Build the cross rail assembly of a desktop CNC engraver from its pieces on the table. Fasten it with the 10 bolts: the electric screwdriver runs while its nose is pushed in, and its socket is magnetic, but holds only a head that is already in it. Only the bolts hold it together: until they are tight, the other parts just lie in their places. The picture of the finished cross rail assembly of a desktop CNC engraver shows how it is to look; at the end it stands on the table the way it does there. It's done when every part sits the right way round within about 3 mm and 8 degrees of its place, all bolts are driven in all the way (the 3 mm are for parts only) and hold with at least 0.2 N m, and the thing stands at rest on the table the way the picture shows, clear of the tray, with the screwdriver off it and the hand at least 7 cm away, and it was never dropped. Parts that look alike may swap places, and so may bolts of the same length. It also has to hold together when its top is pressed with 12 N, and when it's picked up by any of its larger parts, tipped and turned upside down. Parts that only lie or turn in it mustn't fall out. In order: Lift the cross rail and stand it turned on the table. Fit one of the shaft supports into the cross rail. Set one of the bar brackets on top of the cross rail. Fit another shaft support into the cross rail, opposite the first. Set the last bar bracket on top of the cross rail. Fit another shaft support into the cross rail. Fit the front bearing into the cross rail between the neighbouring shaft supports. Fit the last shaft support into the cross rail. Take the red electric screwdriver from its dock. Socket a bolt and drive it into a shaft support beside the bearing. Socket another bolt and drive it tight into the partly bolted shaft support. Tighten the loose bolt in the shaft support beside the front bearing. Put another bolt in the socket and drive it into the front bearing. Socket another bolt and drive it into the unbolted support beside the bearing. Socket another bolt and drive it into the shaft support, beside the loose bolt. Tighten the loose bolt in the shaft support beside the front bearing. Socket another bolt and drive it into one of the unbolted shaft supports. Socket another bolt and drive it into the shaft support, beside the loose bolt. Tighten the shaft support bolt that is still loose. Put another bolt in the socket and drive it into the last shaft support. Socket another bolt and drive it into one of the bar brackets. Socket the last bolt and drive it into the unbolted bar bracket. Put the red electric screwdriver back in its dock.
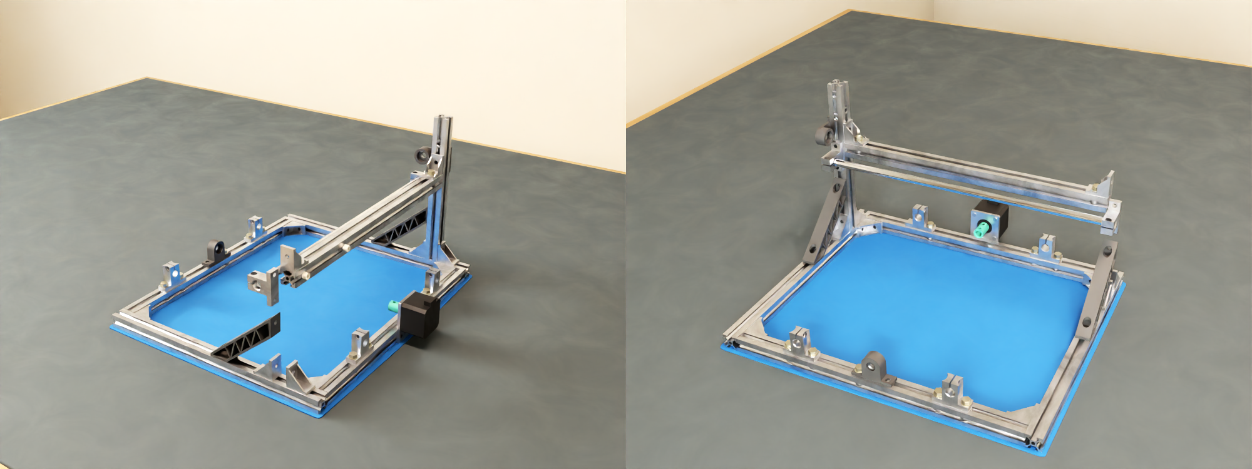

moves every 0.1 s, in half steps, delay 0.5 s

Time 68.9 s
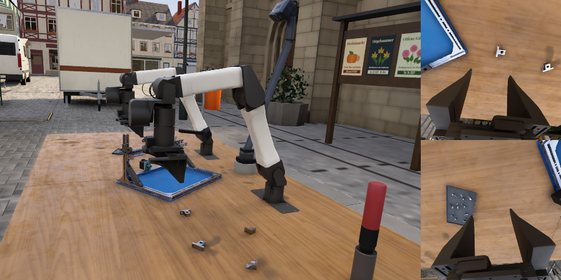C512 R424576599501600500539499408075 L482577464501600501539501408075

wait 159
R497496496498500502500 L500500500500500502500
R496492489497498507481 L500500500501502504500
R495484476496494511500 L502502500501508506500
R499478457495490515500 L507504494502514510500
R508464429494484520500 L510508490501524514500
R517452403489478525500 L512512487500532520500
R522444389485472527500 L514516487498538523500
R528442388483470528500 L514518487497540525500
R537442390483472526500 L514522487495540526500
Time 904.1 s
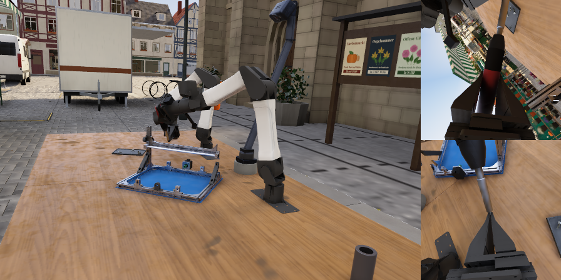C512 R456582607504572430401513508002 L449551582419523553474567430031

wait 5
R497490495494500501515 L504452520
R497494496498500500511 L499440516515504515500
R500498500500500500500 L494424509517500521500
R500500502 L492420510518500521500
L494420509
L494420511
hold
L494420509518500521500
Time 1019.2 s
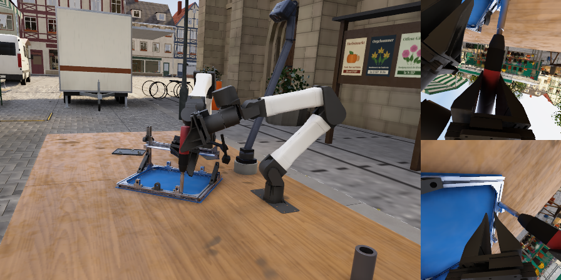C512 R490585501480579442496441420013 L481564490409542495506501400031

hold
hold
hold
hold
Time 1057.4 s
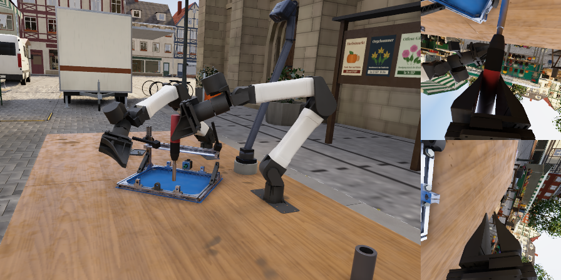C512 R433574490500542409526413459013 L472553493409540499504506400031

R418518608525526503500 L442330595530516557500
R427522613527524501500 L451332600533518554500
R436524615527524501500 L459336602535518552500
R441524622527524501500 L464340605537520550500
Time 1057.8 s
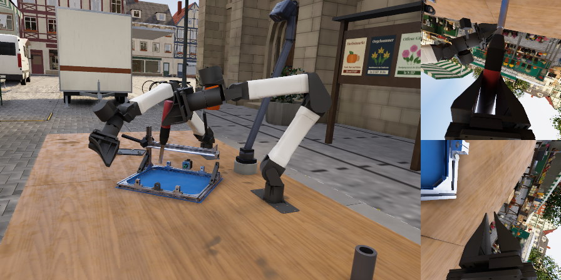C512 R416578504484554417520420444013 L462539504403525508496517401031

R446520625526522499500 L471350610538520545500
R452518628526522499500 L478378613538522535500
R461518630528522496500 L485408615537522523500
R472516632528520496500 L489442615535522513500
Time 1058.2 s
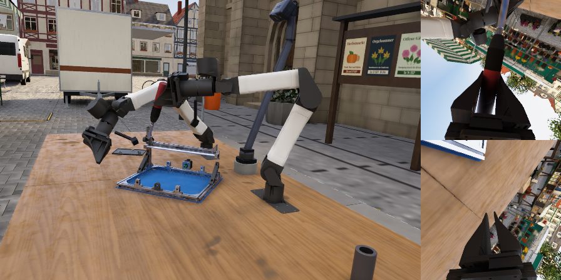C512 R402583522472565429511429430013 L453525520402507520483530406031

R478514631527520494500 L490468614532522506500
R482512632527518494500 L490484614529520502500
R484512632529518492500 L490492612528518498500
R491512635529518490500 L492494610528516498500
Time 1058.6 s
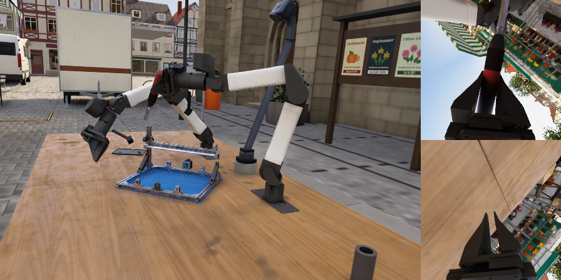C512 R393588543465575444501441419013 L449518539405497532470543415031

R498508633529518490500 L495494605528516498500
R505502636527516491500 L500496602526514499500
R511498635526516489500 L503498597524514499500
R521498634526514487500 L505496585520510500500
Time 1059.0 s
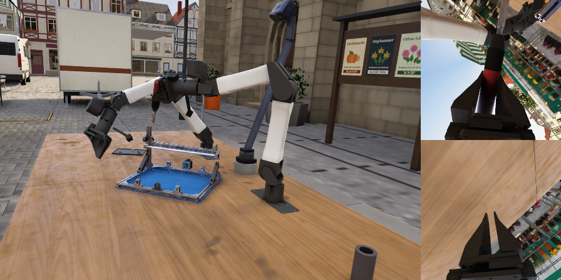C512 R389592564463584461489455411013 L447529558409506542468555423031

R529498633527514484500 L500488569518508500500
R536496627527510482500 L496462550
R537492621525508483500 L491440535519502513500
R539490602521504483500 L488426523
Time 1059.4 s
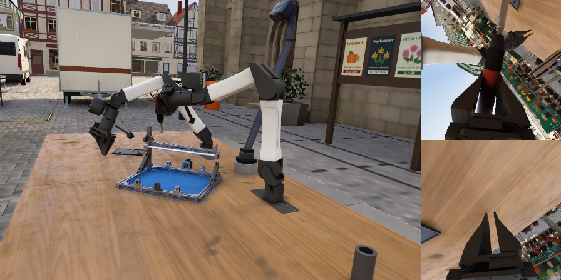C512 R388594587465591479478470407013 L448543574415517550471564429031

R534490579518502486500
R525490552
R517492531
hold
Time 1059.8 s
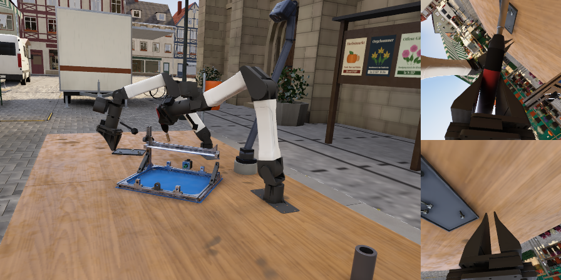C512 R392595608474596496469488406013 L450553581419525553474566430031

R506492509502500500500
hold
hold
hold
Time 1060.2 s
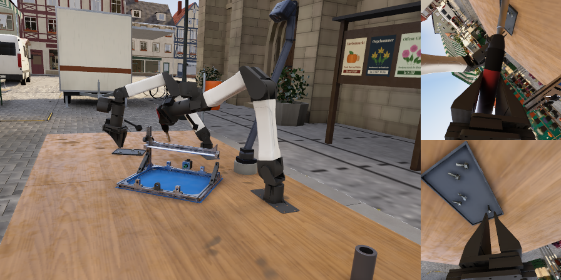C512 R396594618479598503468496405013 L450553581419525553475567430031

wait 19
R503492505
R503502504502500500500 L488422513
R505516503502502498500 L489420508518500521500
R503526504502504498500
R501536504502506498500
R499540504
R500542502501504496500
R502538502501504496500
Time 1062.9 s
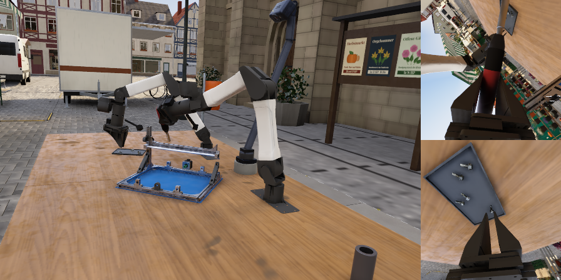C512 R397595618480598504468497405013 L450552581419525553475567430031

R503534504
R503526504
R502520502
hold
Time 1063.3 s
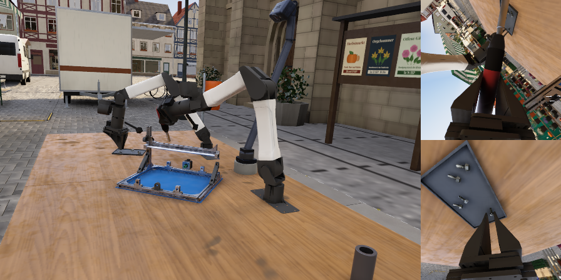C512 R396599619480598504466497406013 L450552581419525553474567430031

R501516504502502498487
hold
hold
hold
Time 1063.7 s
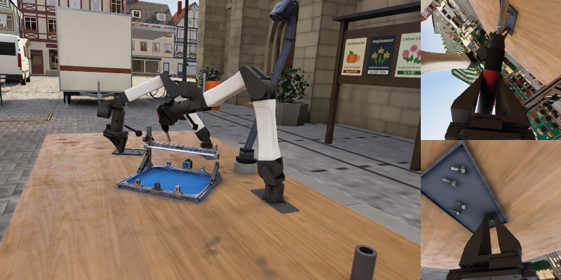C512 R397601618481598504465497406013 L450552581419525553474567430031

hold
hold
hold
hold
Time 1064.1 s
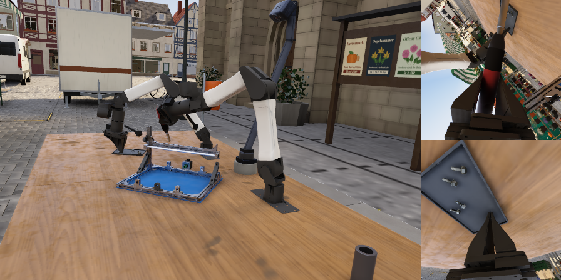C512 R396601618480598504465497406002 L450552581419525553474567430031

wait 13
R500506500500500500500
R498494500
R496482501500500502500
R496470499499500504500
R492460500499502504500
R493452497499504506500
R492452502499508506500
R493462507499514504500
R499478506500520502500
R506488509500526500500
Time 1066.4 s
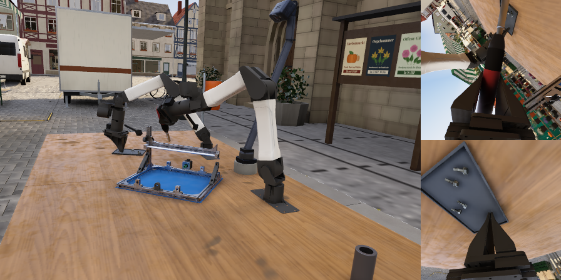C512 R397600618481598504465497406002 L450552581419525553474567430031

R506490511498534500500
R509492513498540500500
R511494514498544498500
R511496514500546498500
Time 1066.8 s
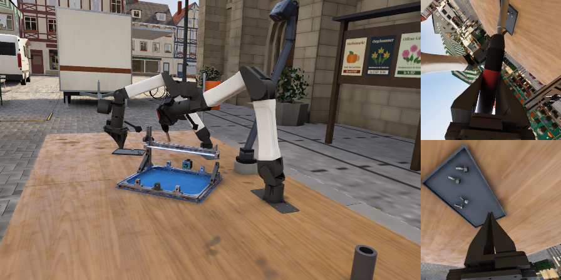C512 R397596619482598505459497409002 L450552581419525553474567430031

R509498514500548498500
R507498515500548498500
R507496517500548500500
R507496517500546500500
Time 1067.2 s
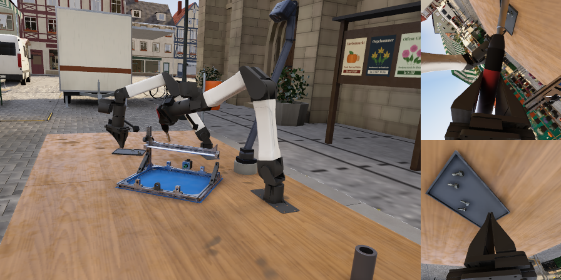C512 R397595620482598507444496417002 L450552581419525553474567430031

R508496519500546500500
R506496519500546500500
R504496520500548502500
R504496520500546502500
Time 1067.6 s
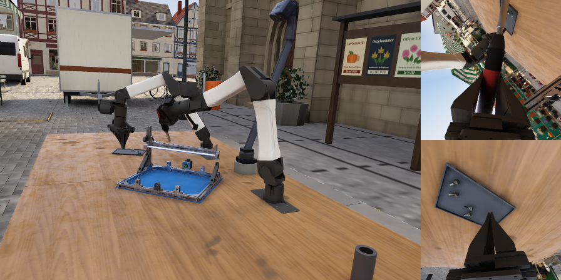C512 R398596622486598511421496438002 L450552581419525553474567430031

R504500518500542502500
R501504516503534504500
R505514513502524500500
R504522511502516498500
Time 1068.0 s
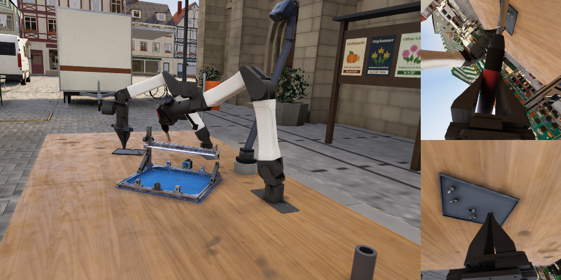C512 R398597624490599514408496461002 L450552581419525553474567430031

R504520509
hold
hold
hold
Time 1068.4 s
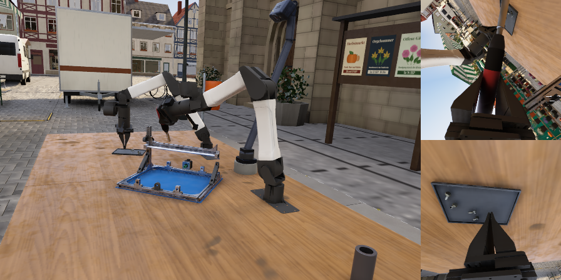C512 R399599626493598516402496481002 L450552581419525553474567430031

hold
hold
hold
hold
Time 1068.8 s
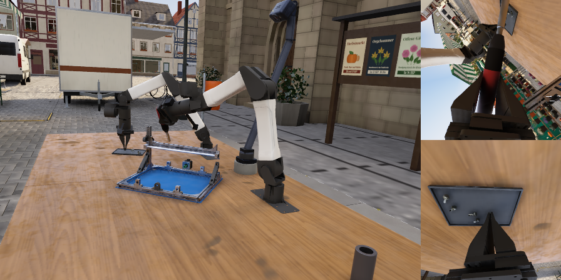C512 R399600627493598516401496484002 L450552581419525553474567430031

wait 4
R501508504
R500504502500500500500
R502510500
R501520496502500498500
R502524498
R502520498
R502516498
hold
R500510500500500500500
R498502502500500502514
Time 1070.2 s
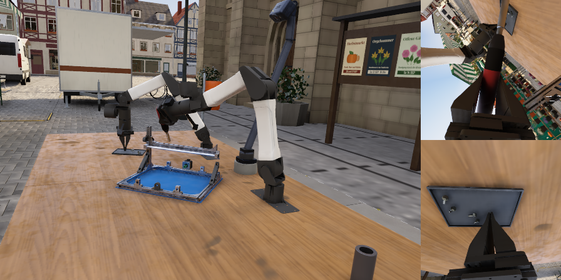C512 R399601626493598516401496483002 L450552581419525553474567430031

R496500503500500502512
hold
hold
hold
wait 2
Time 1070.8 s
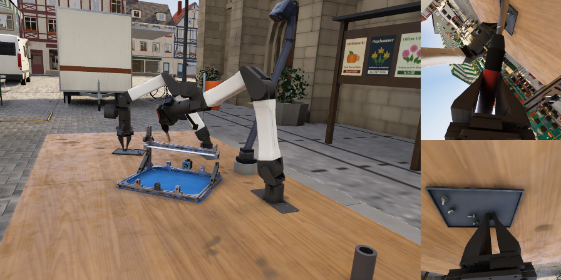C512 R399601627493598516401496484015 L450552581419525553474567430031

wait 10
R496498501
R496492501
R494482501
R494470499501500504500
R494460499499498504500
R496456499499498504503
R496456493499492504500
R498462492498488502496
R500472492498480502500
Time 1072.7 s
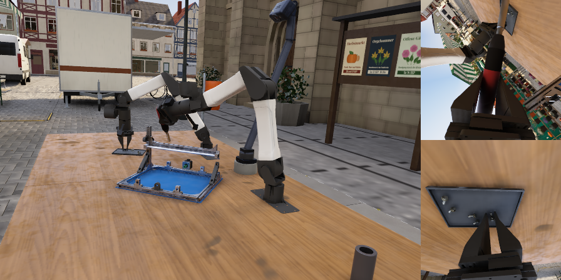C512 R399600626494598516401496483014 L450552581419525553474567430031

R507478493500474500500
R513486491500466498500
R519490492499462494500
R521492492499458494500
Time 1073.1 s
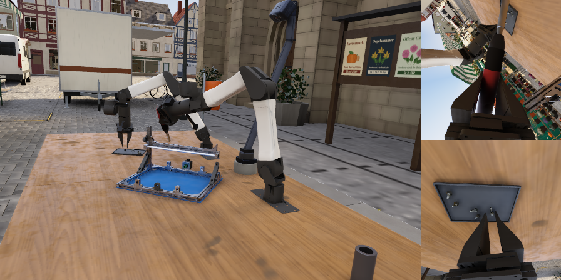C512 R399596626493599516402497481013 L450552581419525553474567430031

R521492494501456494500
R521494494501454496500
R521494494499454494500
R522494496499454494500
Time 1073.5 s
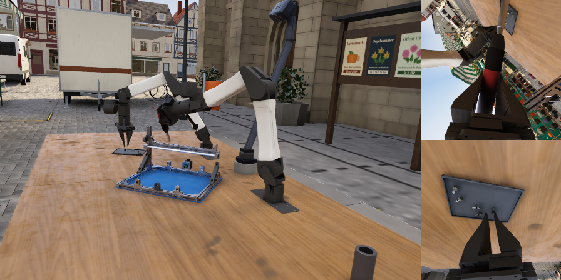C512 R401595625493599514407499464013 L450552581419525553474567430031

R520494498499454494500
R518494498499454496500
R518492498499454496500
R516492499499454496500
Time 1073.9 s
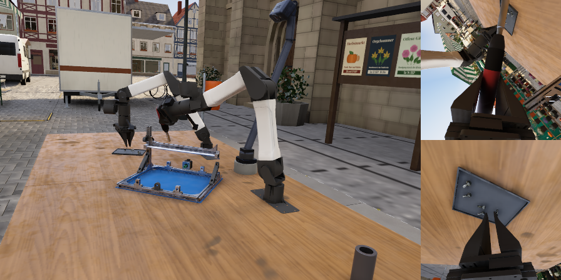C512 R404595625494599513419503441013 L450552581419525553474567430031

R514494499499454496500
R513494502499454496500
R511494502499454496500
R509492502499454496500
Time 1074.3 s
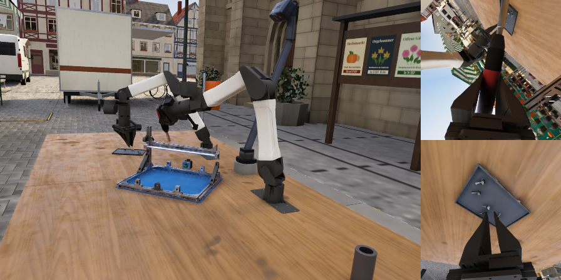C512 R407595625494599511437505422013 L450552581419525553474567430031

R509492502499454496500
R507492503500454498500
R504494501500454498500
R506494501500454498500
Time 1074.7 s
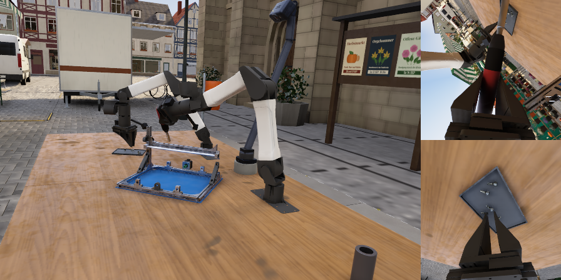C512 R408595625494599510460507409013 L450552581419525553474567430031

R504494501499454496500
R503496504499454496500
R501494504500454498500
R501494504500452498500
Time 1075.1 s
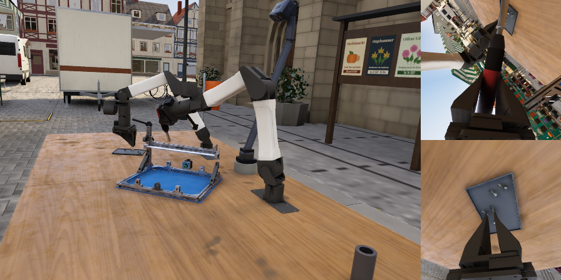C512 R409595626494599509486508401013 L450552581419525553474567430031

R500496502500452498500
R500496502500454498500
R498496502500454498500
R497494505498454498500
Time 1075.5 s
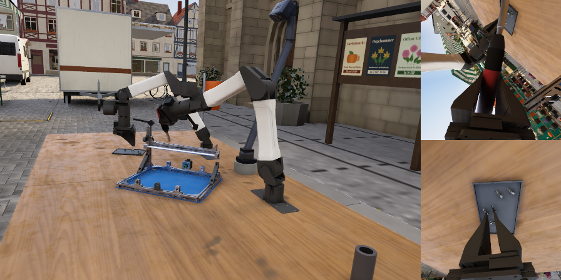C512 R410595627495600507513508401013 L450552581419525553474567430031

R495494503498454498500
R494494501498454498500
R494494499500454498500
R492494500500454500500
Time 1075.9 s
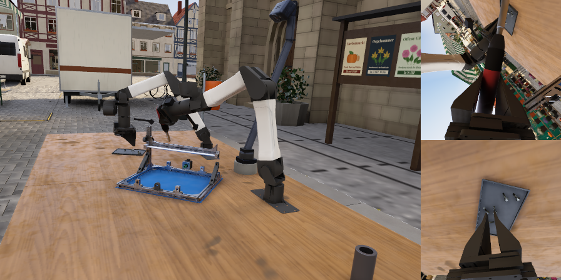C512 R410595628495600506539508408013 L450552581419525553474567430031

R491494498498454500500
R493494497498452498500
R493496497498454498500
R493496495500454498500
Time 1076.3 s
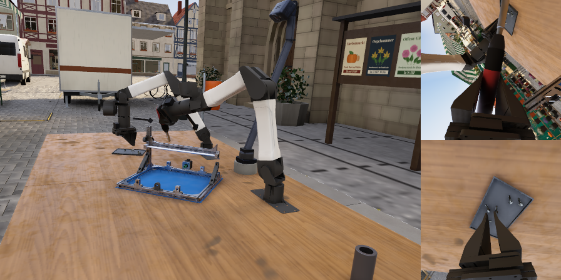C512 R409595629496600504562506421013 L450552581419525553474567430031

R493494493500454500500
R492494491498454500500
R492494491498454498500
R488496492498454498500
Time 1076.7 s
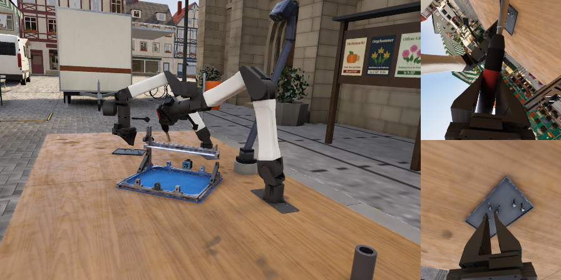C512 R407595629496600503580505441013 L450552581419525553474567430031

R488496490498452500500
R486496491498452500500
R487496488498454500500
R487496488498454500500
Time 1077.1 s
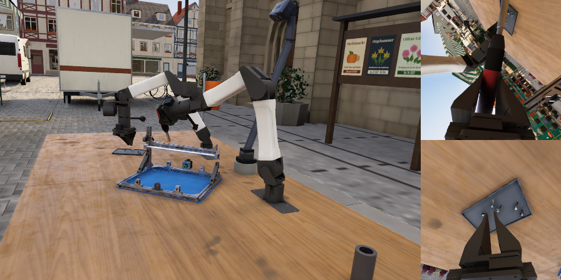C512 R405595629496600502592504461013 L450552581419525553474567430031

R489496488498456500500
R491496487498462500500
R494496489498470500500
R496494491500480500500
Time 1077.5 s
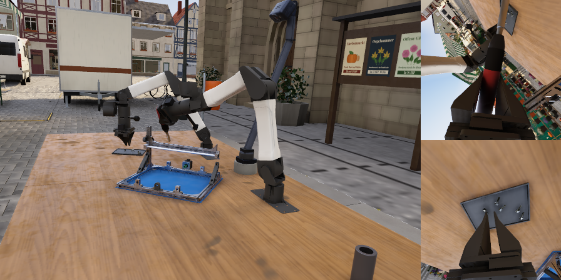C512 R403595628497600500599503490013 L450552581419525553474567430031

hold
hold
hold
hold
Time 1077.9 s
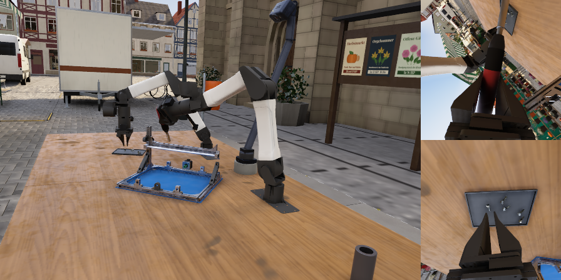C512 R401595626497600499599503513013 L450552581419525553474567430031

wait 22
R499496496
R500502498
R500512500500496500500
R500526502502494498500
R505536503
R505540503504494497500
R504538501
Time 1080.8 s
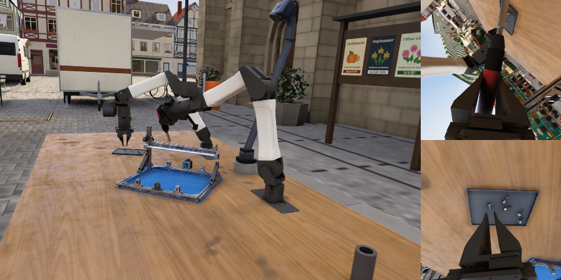C512 R400595626498600499599503516013 L450552581419525553474567430031

R505534503502496498500
R505528503
R504524499
hold
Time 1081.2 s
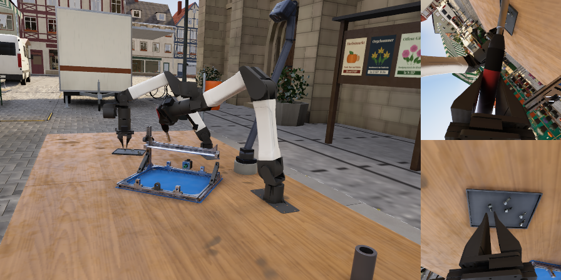C512 R400598626497600499598503519013 L450552581419525553474567430031

R502516502
R504514501502498498487
R504514499
hold
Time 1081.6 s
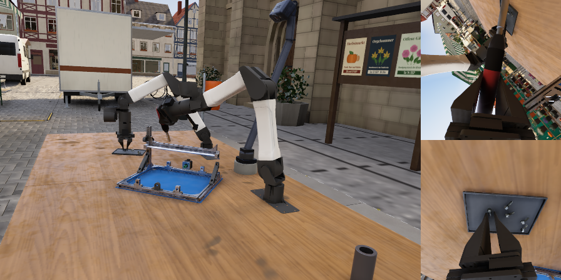C512 R400602626497600500598503520013 L450552581419525553474567430031

hold
hold
hold
hold
